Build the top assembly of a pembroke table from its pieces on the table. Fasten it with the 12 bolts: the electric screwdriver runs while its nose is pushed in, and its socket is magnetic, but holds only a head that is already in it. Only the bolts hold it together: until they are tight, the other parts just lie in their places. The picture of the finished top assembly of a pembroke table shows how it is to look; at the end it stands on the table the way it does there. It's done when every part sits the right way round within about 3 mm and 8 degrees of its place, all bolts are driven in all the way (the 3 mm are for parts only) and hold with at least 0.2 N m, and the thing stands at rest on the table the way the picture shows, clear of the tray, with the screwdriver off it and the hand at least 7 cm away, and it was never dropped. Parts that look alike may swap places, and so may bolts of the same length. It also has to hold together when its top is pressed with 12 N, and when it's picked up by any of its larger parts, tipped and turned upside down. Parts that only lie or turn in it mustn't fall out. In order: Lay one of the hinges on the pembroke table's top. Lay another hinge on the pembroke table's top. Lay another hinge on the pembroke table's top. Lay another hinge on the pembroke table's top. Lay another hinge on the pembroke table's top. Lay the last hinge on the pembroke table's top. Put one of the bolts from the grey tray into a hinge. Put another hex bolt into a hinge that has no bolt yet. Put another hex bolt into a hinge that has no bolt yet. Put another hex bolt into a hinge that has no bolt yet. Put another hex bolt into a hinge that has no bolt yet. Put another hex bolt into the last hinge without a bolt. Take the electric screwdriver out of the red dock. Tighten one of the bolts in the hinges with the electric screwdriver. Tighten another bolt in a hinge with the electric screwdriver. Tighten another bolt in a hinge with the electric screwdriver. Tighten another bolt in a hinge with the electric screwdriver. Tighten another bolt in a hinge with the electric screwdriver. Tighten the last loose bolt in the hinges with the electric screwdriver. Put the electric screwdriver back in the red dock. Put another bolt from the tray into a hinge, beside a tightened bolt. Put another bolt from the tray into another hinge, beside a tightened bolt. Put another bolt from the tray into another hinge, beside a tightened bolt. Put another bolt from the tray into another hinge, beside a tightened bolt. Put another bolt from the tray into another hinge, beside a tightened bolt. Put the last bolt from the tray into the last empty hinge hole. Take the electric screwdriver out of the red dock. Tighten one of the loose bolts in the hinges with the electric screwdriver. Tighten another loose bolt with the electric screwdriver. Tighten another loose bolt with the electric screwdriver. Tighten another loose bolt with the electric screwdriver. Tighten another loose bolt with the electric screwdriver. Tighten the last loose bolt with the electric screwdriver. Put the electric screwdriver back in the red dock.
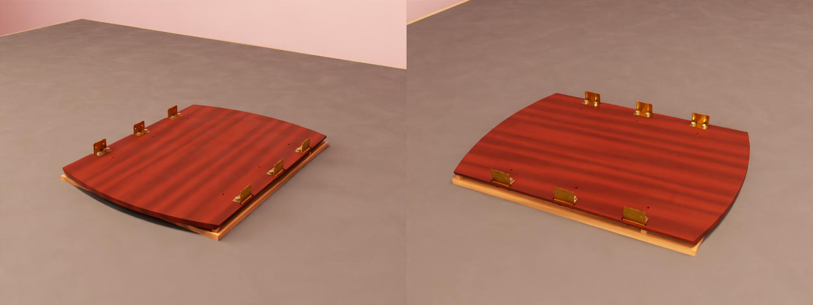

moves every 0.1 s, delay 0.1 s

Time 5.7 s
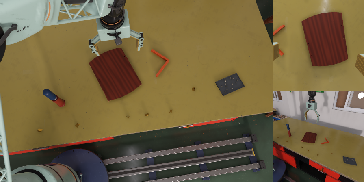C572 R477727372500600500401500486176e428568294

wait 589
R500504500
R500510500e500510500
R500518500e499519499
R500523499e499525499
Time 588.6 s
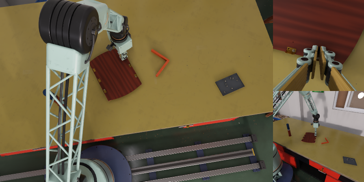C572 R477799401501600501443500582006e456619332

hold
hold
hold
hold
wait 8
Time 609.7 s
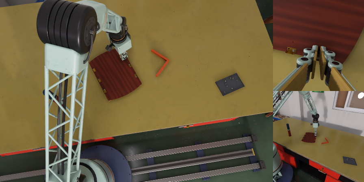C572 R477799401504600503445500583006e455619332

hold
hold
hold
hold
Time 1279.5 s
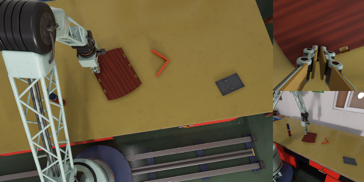C572 R438798379502600500501500400006e432609325

hold
hold
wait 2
R500501500
R500502500
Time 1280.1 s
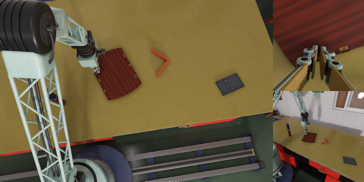C572 R438798379502600500501500400006e432609325

R500502500
R500502500
hold
hold
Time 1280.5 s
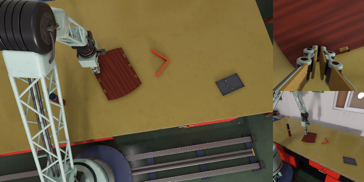C572 R438799379502600500501500400006e432609326

hold
hold
hold
hold
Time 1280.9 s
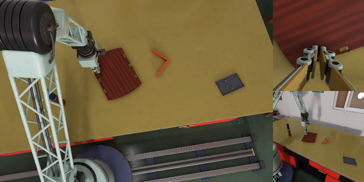C572 R438799379502600500501500400006e432609326

hold
hold
hold
hold
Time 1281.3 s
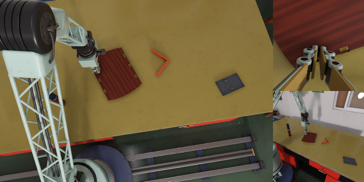C572 R438799379502600500500500400006e432609326

hold
hold
hold
hold
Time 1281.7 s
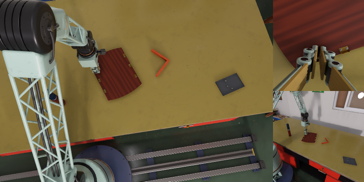C572 R438799379502600500501500400006e432609326

hold
hold
hold
hold
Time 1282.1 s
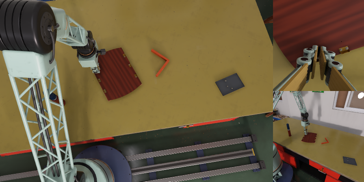C572 R438799379502600500501500400006e432609326

hold
hold
hold
hold
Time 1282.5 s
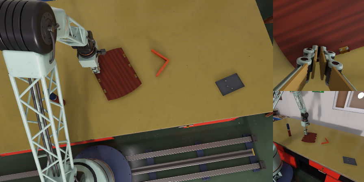C572 R438799379502600500501500400006e433609326

hold
hold
hold
hold
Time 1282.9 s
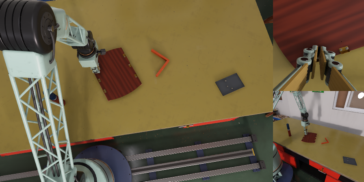C572 R438799379502600500501500400006e433609326

hold
hold
hold
hold
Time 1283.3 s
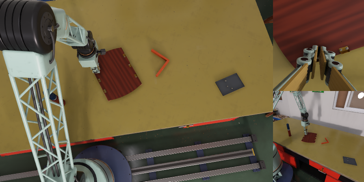C572 R438799379501600500501500400006e432609326

hold
hold
hold
hold
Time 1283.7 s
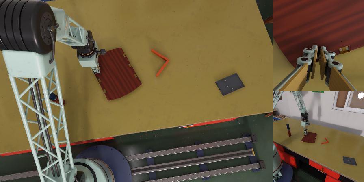C572 R438799379502600500501500400006e432609326

hold
R500502500500500500509
R500501500
hold
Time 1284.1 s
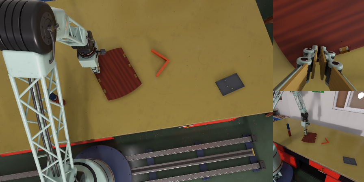C572 R438799379501600500501500400006e432609326

hold
hold
hold
R500500500500500500515
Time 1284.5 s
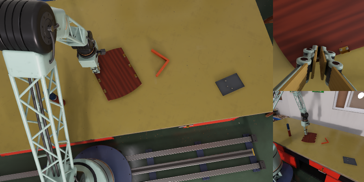C572 R438799379502600500501500400007e432609326

R500500500500500500504
hold
hold
hold
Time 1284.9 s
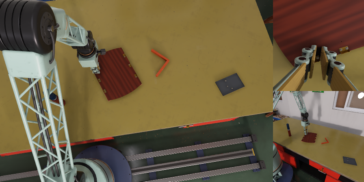C572 R438799379502600500501500400011e433609325

hold
hold
R500499500
R500497500
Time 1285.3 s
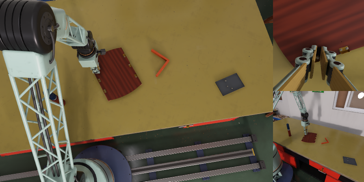C572 R438799379502600500501500400011e432609326

R500495500
R500495500
hold
hold
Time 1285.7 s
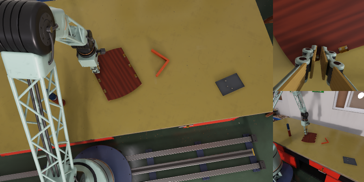C572 R438797379502600500501500400011e432608324

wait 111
R500498500
R502496500
R505492500
R507488500
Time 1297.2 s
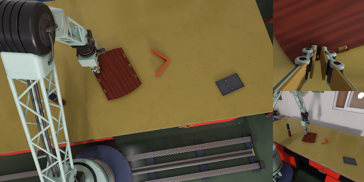C572 R438796379502600500501500400011e432608324

R506483500
R504480501
R501483501
R500489500
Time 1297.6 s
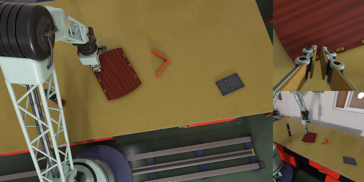C572 R441789379502600500500500400011e434603317

R500495500
hold
hold
hold
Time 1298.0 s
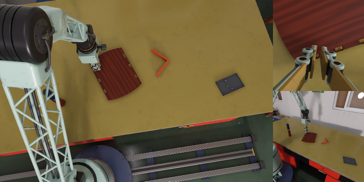C572 R441787379502600500501500400011e433602316

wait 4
B500499500
B500495500
B501488500
R500500500 B501481500
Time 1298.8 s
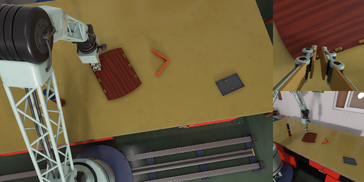C572 R443787380502600500501500400011e435602317

B500474500
B500468500
B501461500
B501456500
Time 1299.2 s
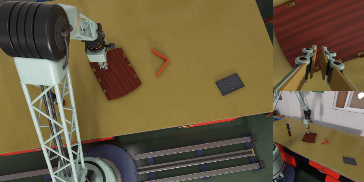C572 R455787382502600500501500400011e448602319

B501451500
B501446500
B501442500
B501438500
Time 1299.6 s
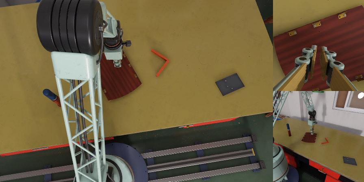C572 R474787384502600500501500400011e464602321

R500500500 B501435500
B501432500
B501431500
B501429500
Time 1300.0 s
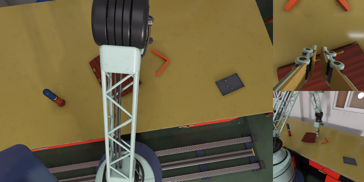C572 R501787388502600500501500400011e491602325

B501428500
B501429500
B501430500
B501431500
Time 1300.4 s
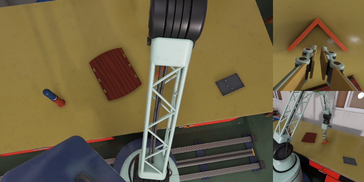C572 R531787392502600500500500400011e520602329

B501432500
B501435500
B501439500
B501443500
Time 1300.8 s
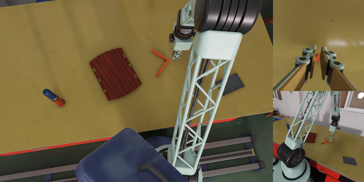C572 R559787396501600500500500400011e548602333

B501447500
B501452500
B501458500
B501464500
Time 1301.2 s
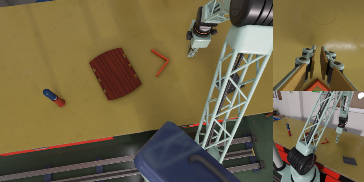C572 R580787399501600500500500400011e571602336

B500469500
B500476500
B501482500
B500489500
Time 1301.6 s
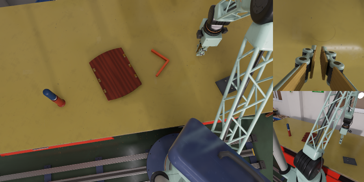C572 R592787401501600500500500400011e584602338

hold
hold
hold
hold
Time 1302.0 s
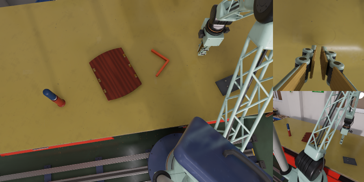C572 R594787401502600500501500400011e587602338

hold
hold
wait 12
R500500500499501500500
R501500499499502500500
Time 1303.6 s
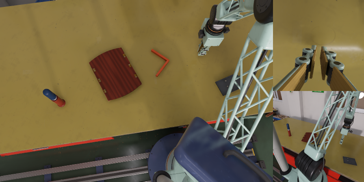C572 R594787401502600500501500400011e587602338

R504501496496505499500
R506501493493509498500
R508502491490512498500
R510502489489514498500
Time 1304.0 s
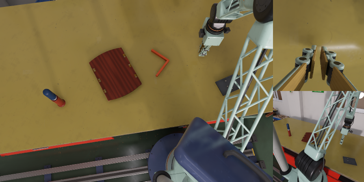C572 R595787400503600495493495400011e587604340

R511503489488515498500
R510503489488516497500
R510503489487516497500
R511502488487515497500
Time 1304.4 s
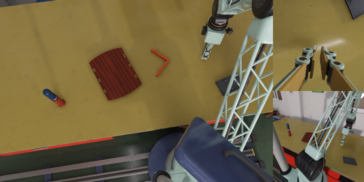C572 R599788395502598479471480406011e590608346

R511503489487515498500
R510503489488515498500
R510503489488515498500
R511503489487515497500
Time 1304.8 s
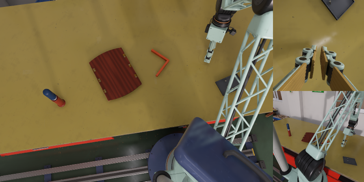C572 R604789390498593462451466420011e595615353

R510503489487516497500
R510503489487516498500
R510502489488515498500
R510503489488515498500
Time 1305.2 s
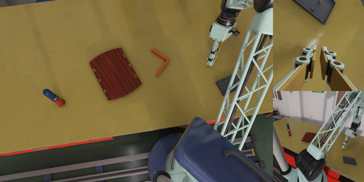C572 R608790386491585448433456440011e601623360

R510503489488515498500
R510503489487515498500
R511502489487515498500
R510503489487516498500
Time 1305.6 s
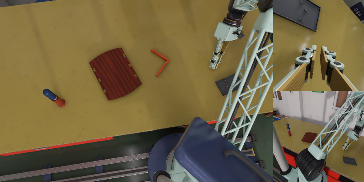C572 R612790381481576438421451464011e610632366

R511503489488516498500
R510504489488516498500
R510503488488515498500
R511503489487515499500
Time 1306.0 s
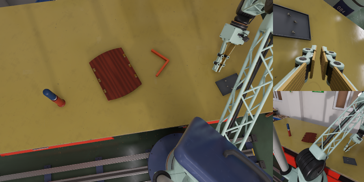C572 R616792376468565432414450493011e621640369

R511502489487515499500
R512504489488516498500
R510504488488516498500
R510504488488515498500
